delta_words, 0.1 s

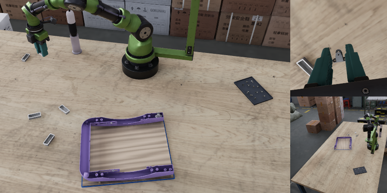R -477 909 1187, -1 100 2, 80 2 -60, 25. Camera 961, 0 71 70, 100 0 0

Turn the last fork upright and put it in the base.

R right 14 up 22 near 42 tipaway 3 cw 6 tipright 2 close 3
